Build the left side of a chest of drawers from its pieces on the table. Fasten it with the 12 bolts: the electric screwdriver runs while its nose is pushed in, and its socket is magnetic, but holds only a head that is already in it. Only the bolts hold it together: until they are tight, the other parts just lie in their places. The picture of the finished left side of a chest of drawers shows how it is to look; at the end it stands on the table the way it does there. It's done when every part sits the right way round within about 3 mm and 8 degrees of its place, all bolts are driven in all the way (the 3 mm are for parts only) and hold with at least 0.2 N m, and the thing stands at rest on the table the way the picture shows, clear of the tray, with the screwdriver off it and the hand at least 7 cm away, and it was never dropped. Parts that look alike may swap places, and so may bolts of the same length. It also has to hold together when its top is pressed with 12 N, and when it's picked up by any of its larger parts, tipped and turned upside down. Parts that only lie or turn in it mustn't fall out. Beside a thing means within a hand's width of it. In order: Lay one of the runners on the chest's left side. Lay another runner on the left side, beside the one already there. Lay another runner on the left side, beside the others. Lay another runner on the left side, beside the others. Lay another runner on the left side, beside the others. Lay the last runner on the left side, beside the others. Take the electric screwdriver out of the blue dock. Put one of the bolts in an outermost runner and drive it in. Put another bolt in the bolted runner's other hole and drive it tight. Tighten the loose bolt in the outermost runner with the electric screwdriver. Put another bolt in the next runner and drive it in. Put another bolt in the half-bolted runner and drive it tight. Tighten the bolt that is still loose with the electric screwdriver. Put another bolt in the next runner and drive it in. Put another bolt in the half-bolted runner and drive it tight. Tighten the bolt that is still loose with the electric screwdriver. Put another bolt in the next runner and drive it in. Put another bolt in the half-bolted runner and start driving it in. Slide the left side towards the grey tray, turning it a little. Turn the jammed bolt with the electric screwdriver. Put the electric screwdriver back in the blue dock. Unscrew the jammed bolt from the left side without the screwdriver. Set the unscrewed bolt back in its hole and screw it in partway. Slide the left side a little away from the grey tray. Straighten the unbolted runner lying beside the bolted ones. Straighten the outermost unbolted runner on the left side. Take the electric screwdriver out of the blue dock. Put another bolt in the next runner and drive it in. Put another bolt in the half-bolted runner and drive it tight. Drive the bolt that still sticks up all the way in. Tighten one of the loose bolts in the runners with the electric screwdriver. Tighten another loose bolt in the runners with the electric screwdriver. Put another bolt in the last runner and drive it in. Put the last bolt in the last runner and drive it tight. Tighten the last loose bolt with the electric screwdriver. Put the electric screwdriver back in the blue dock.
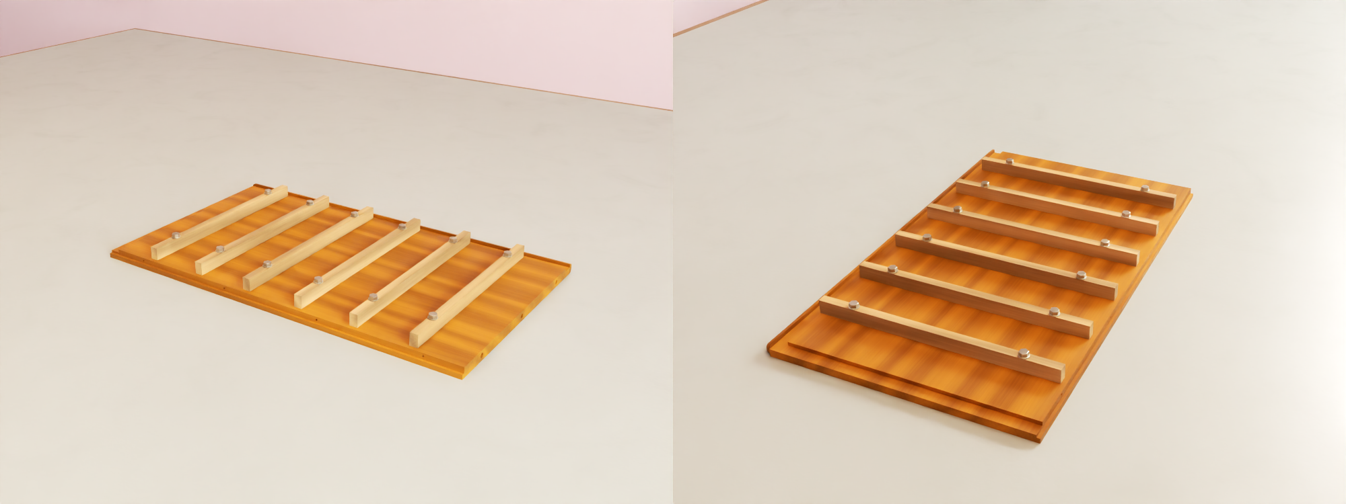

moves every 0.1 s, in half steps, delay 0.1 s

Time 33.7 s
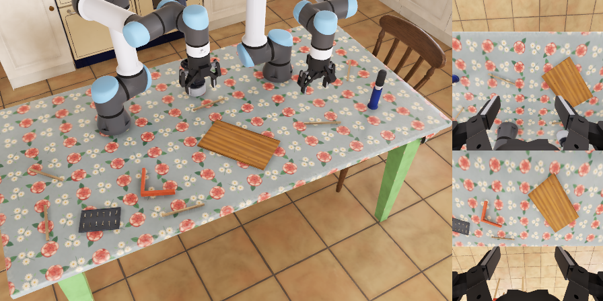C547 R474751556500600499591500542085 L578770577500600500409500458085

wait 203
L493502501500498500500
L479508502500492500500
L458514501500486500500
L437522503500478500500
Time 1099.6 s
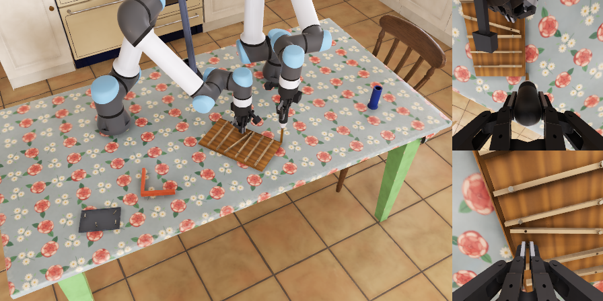C547 R512839596500600500430501429005 L553805583496600503552500585035

R500500500500494500500
R500500500500492500500
R500500500499492502500
hold
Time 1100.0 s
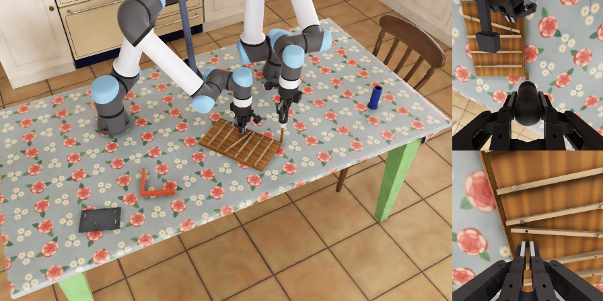C547 R512839596500600500433501425005 L553805583496600503552500585035

hold
hold
hold
hold
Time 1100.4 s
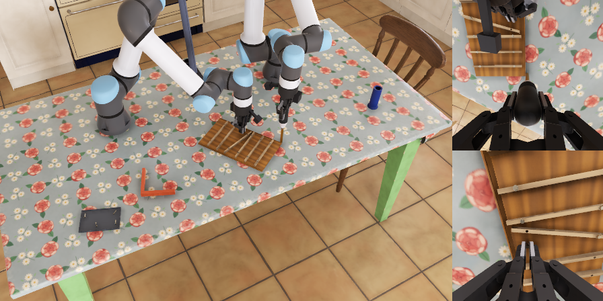C547 R512839596500600500434500425005 L553805583496600503552500585035

hold
hold
hold
hold
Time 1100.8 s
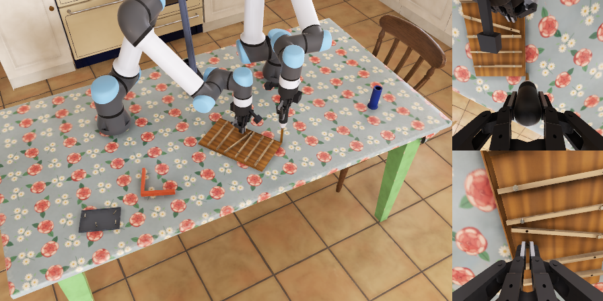C547 R512839596500600500434500425005 L553805583496600503552500585035

hold
hold
hold
hold
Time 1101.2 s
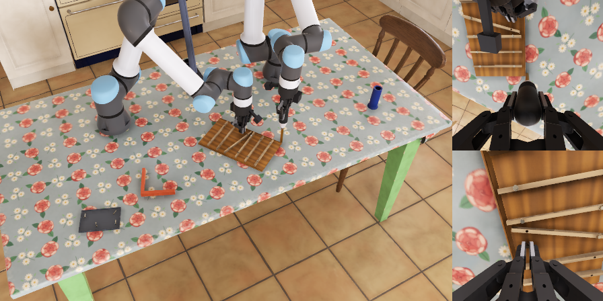C547 R512839596500600500434500425005 L553805583496600503552500585035

hold
hold
hold
hold
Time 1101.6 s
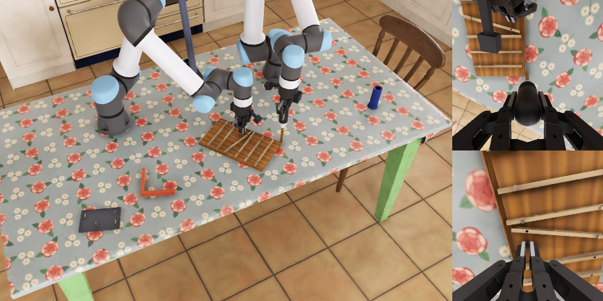C547 R512839596500600500434500425005 L553805583496600503552500585035

hold
hold
hold
hold
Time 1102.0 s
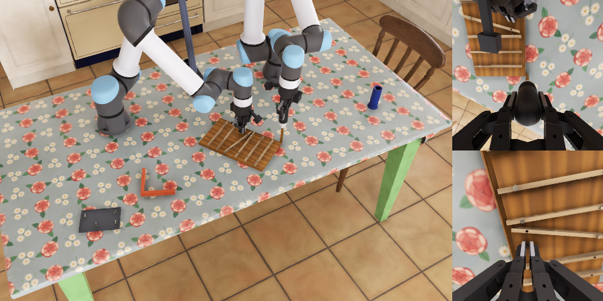C547 R512839596500600500434500425005 L553805583496600503552500585035

hold
hold
hold
hold
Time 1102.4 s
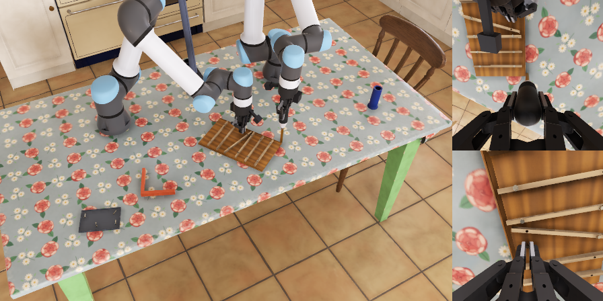C547 R512839596500600500434500425005 L553805583496600503552500585035

hold
hold
hold
hold
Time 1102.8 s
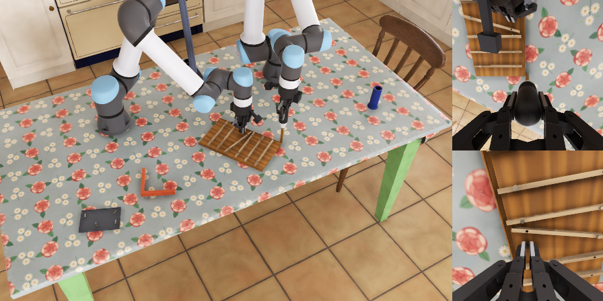C547 R512839596500600500434500425005 L553805583496600503552500585035

hold
hold
hold
hold
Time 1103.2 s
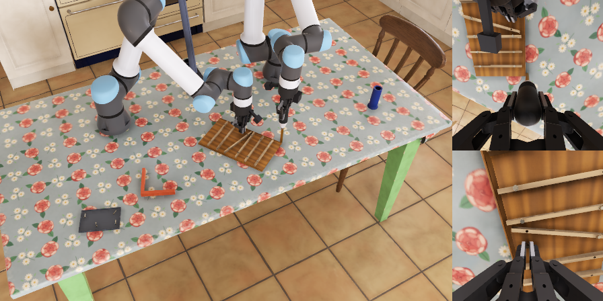C547 R512839596500600500434500425005 L553805583496600503552500585035

hold
hold
hold
hold
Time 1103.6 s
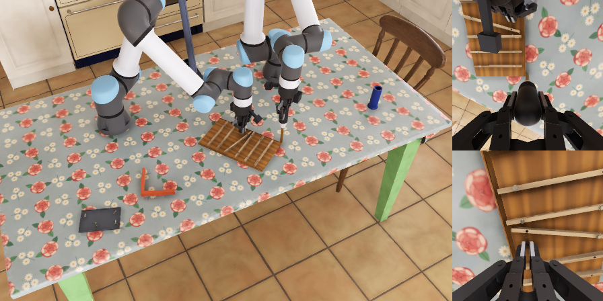C547 R512839596500600500434500425005 L553805583496600503552500585035

hold
hold
hold
hold
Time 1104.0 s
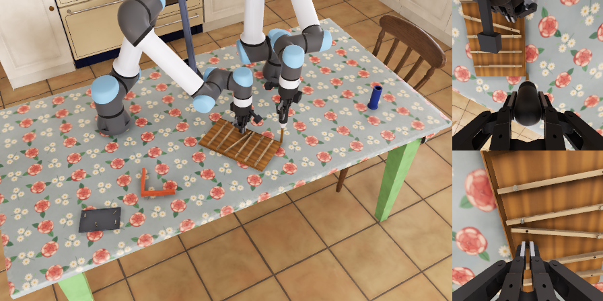C547 R512839596500600500434500425005 L553805583496600503552500585035

hold
hold
hold
hold
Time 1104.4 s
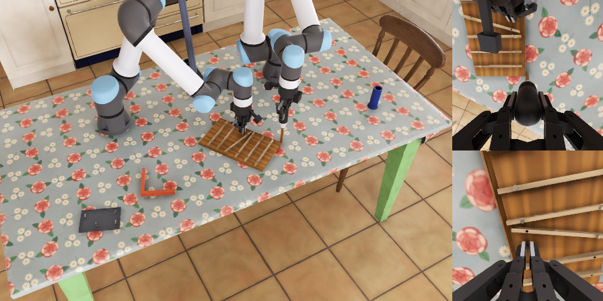C547 R512839596500600500434500425005 L553805583496600503552500585035

hold
hold
hold
hold
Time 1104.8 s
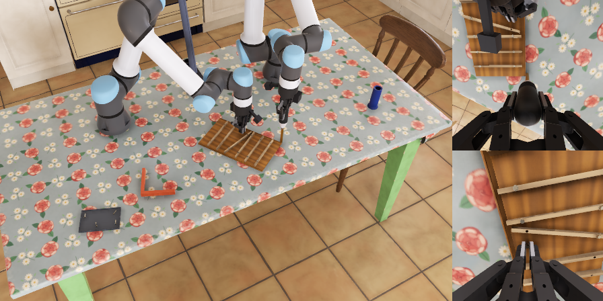C547 R512839596500600500434500425005 L553805583496600503552500585035

hold
hold
hold
R500500500500500500514
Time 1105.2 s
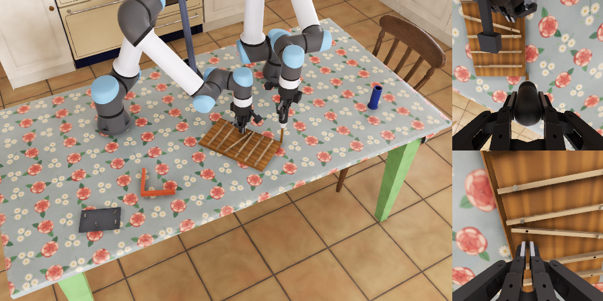C547 R512839596500600500434500425005 L553805583496600503552500585035

R500500500500500500509 L502494501
L503486503
L506476507
L509464508
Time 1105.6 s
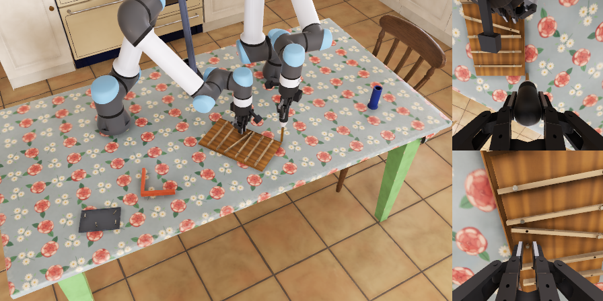C547 R512839596500600500434500425015 L554804584496600503552500585035

R498492499 L519450513500492500500
R498482499 L528438515500480500500
R502468495500512500500 L536434513502468501500
R508460486500530500500 L536436513502460501500
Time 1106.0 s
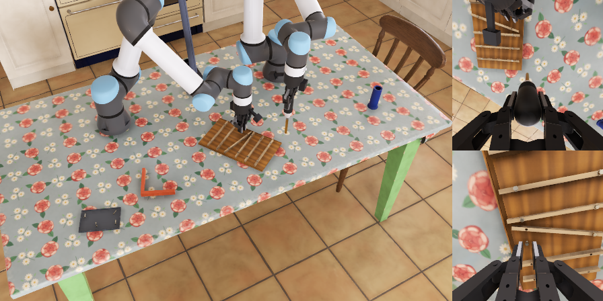C547 R512837596500600500433500425015 L559792587496600502543500590035

R515466472500552500500 L536438513500454500500
R520486459500570500500 L534440517500452500500
R523500453500582500500 L528446532502452501500
R524504456500586500500 L518454547503454499500
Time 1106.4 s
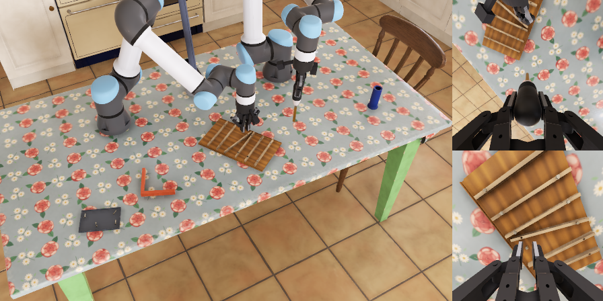C547 R515831589500600500408500461015 L566779591495600500510500600035

R525504454500588500500 L513460556501458498500
R525506454500586500500 L508466556500464500500
R524506451498580499500 L505474548500472500500
R524508451498570499500 L502482536502484501500
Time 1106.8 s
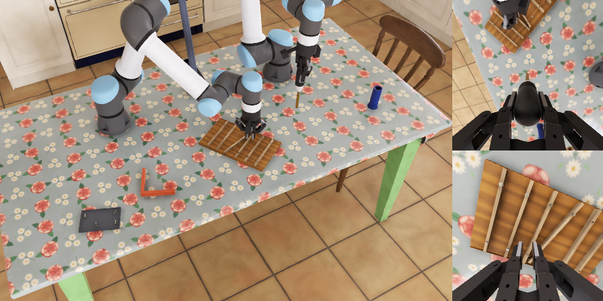C547 R521832578500600500403500525015 L569771603495600498480501598035

R519514462501546498500 L502490521503492499500
R509524480500520500500
R503520493
hold
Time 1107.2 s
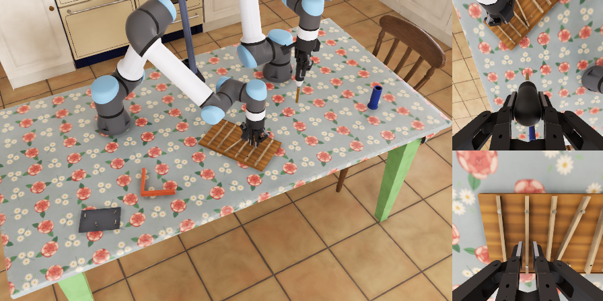C547 R524836572500600500414500552015 L569770606496600499474500597035

R502500501
hold
R500500500
hold
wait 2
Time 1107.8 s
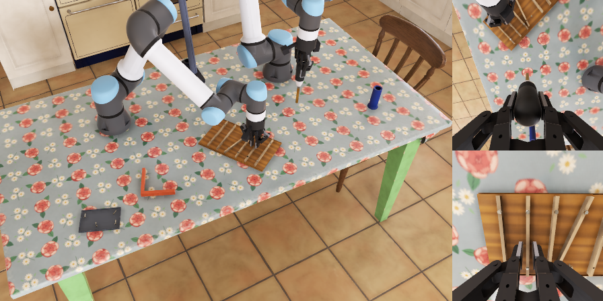C547 R524837572501600500414501551015 L569770606496600499474500597035

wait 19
R500502500
R500508500
R499512502
R499510502
R500508500
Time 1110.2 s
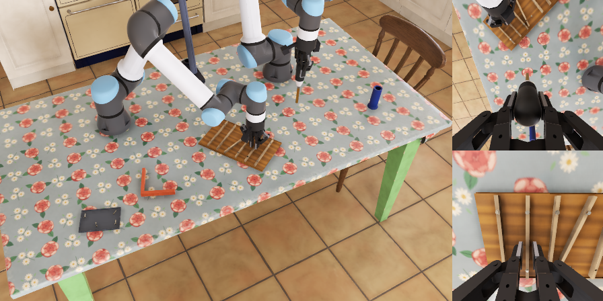C547 R524838572501600500414500551015 L569770606496600499474500597035

R501508498
R500508500
R500508500
R500506500
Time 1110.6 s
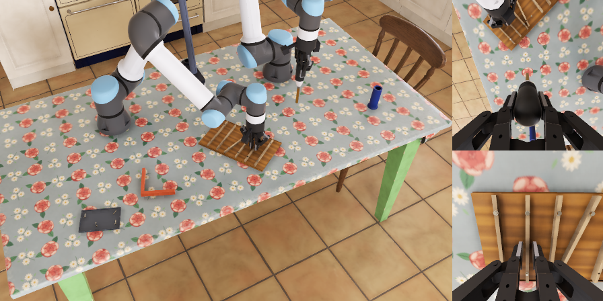C547 R524840572501600500414500551015 L569770606496600499474500597035

hold
R500500500
R500500500501502498485
hold
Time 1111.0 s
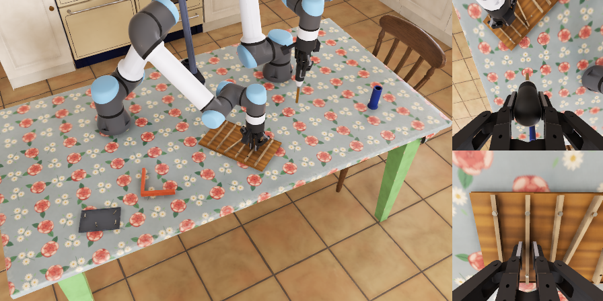C547 R524841572501600500414501552015 L569770606496600499474500597035

R500500500500500500500
hold
hold
hold
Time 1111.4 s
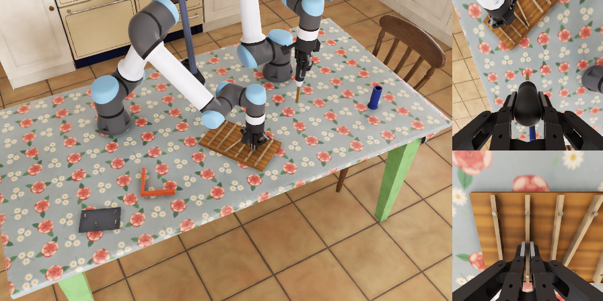C547 R524841572501600500415501552005 L569770606496600499474500597035

hold
hold
hold
hold
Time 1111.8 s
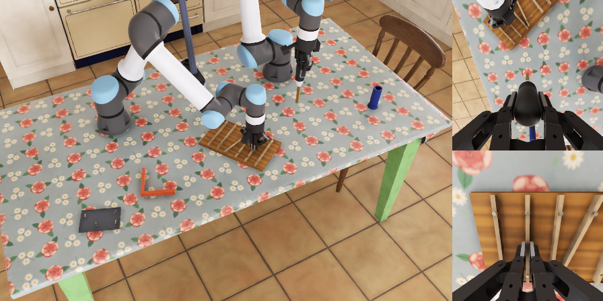C547 R524841572501600500415501552005 L569770606496600499474500597035

hold
hold
hold
hold
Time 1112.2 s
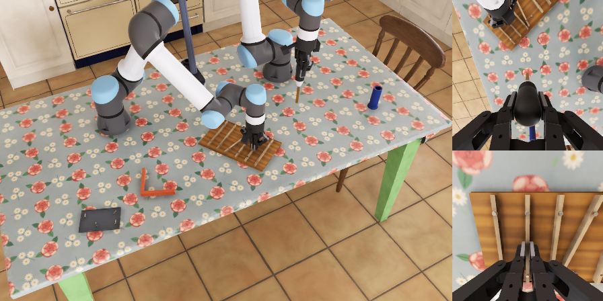C547 R524841572501600500415501552005 L569770606496600499474500597035

hold
hold
hold
hold
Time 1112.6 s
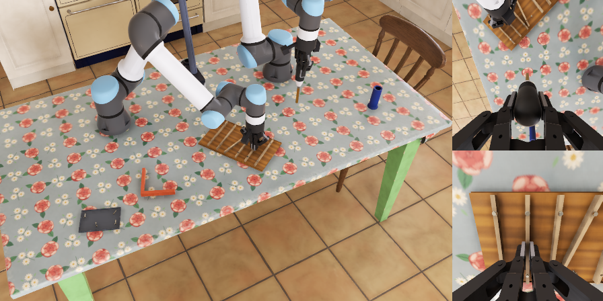C547 R524841572501600500415501552005 L569770606496600499474500597035

hold
hold
hold
hold
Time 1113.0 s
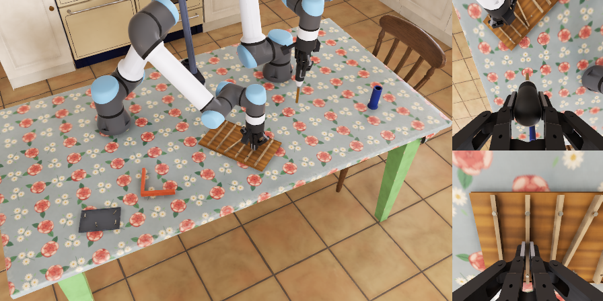C547 R524841572501600500415501552005 L569770606496600499474500597035

hold
hold
hold
hold
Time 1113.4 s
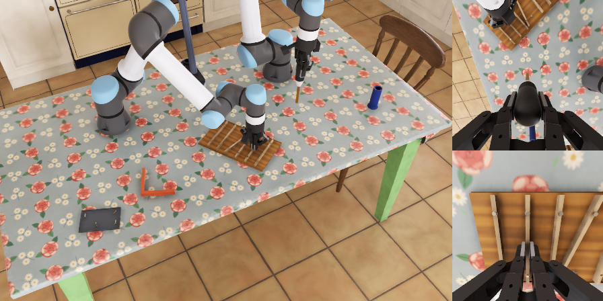C547 R524841572501600500415501552005 L569770606496600499474500597035

hold
hold
hold
hold
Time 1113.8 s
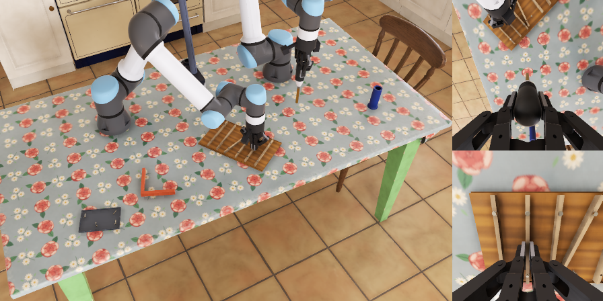C547 R524841572501600500415501552005 L569770606496600499474500597035

hold
hold
hold
hold
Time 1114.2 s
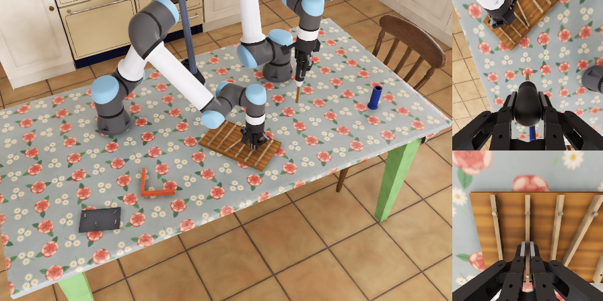C547 R524841572501600500415501552005 L569770606496600499474500597035

hold
hold
hold
hold
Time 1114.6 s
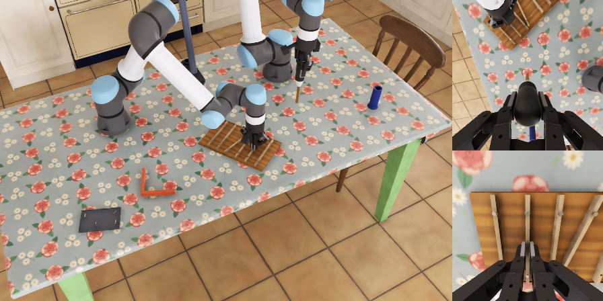C547 R524841572501600500415501552005 L569770606496600499474500597035

hold
hold
hold
hold
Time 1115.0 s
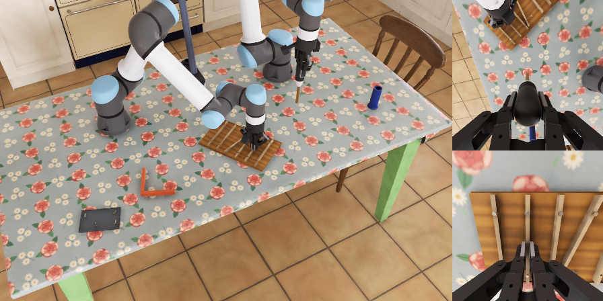C547 R524841572501600500415501552005 L569770606496600499474500597035

hold
hold
hold
hold
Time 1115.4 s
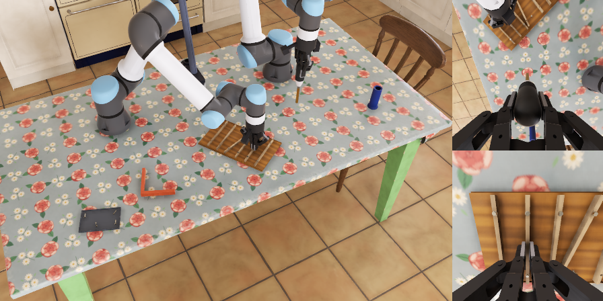C547 R524841572501600500415501552005 L569770606496600499474500597035

hold
hold
hold
R499500497
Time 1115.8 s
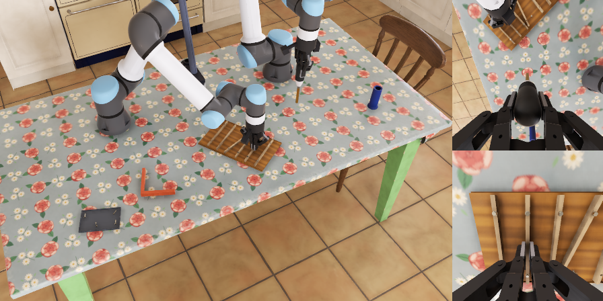C547 R524841572501600500415501552005 L569770606496600499474500597035

R494500493500498500500
R488500488500496500500
R483500484500494500500
R482500481500490500500
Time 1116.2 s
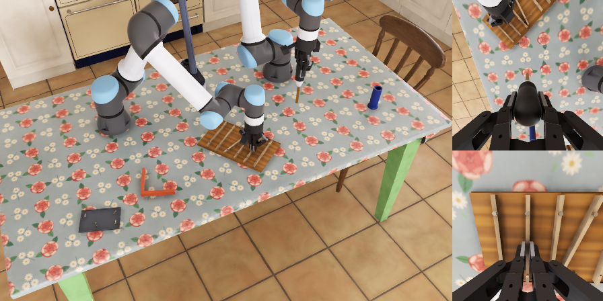C547 R522841570501600500414501551005 L569770606496600499474500597035

R480500476500488500500
R476500474500488500500
R476500474500488500500
R478500475500486500500
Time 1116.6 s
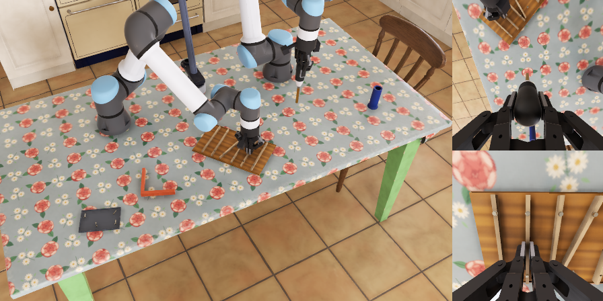C547 R518841566501600500410501544005 L569770606495600499474500597035

R478500475500484500500
R477500477500486500500
R477500477499486502500
R479500478499484502500
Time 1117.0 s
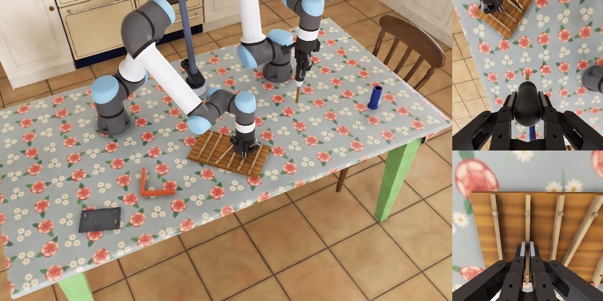C547 R513841561501600501406501535005 L569770606495600499474500597035

R479500478498484499500
R478500475498484499500
R477500477499484502500
R479500478499484502500
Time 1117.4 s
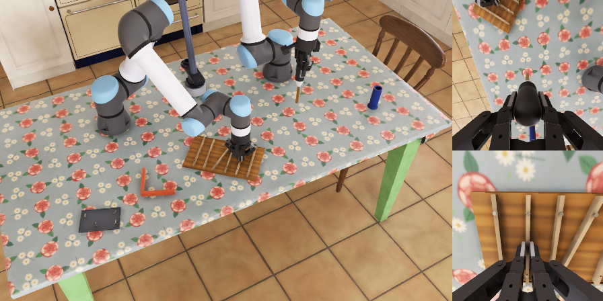C547 R509841556501600501403501524005 L569770606495600499474500597035

R477500477500484500500
R478500475498484499500
R477500477498484499500
R476500476499486502500
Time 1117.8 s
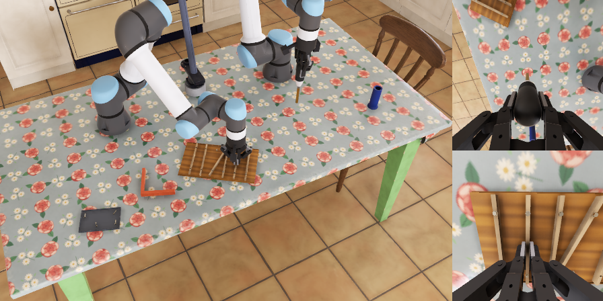C547 R504841551501600500401501513005 L569770606495600499474500597035

R476500474499486502500
R476500474499486502500
R477500477500488500500
R481500483498492499500
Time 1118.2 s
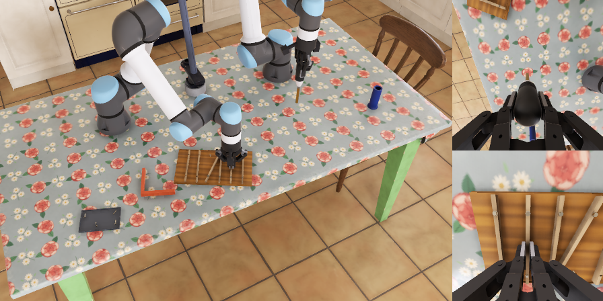C547 R499841546501600501400501504005 L569770606496600499474500597035

R485500485498494499500
R489500486499494502500
R490500487499494502500
R493500490
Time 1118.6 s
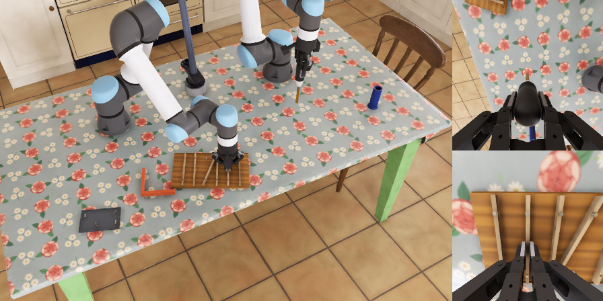C547 R496841543501600501400501500005 L569770606496600499474500597035

hold
hold
hold
hold
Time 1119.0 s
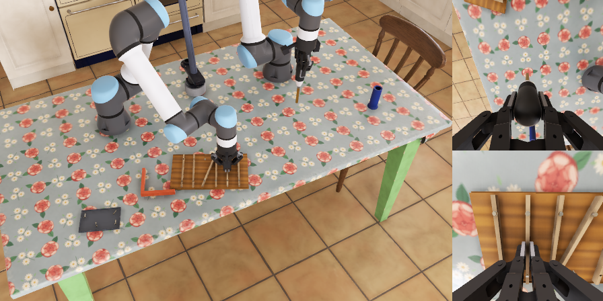C547 R495841542501600501400501499005 L569770606496600499474500597035

hold
hold
hold
hold
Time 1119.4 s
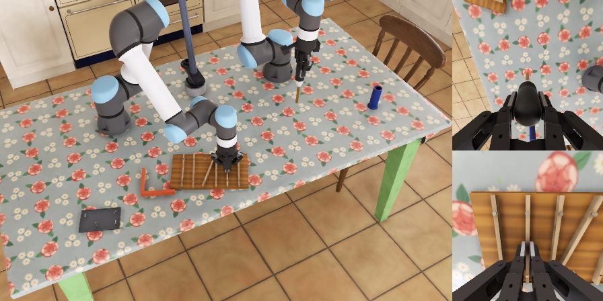C547 R495841542501600501400501499005 L569770606496600499474500597035

hold
hold
hold
hold
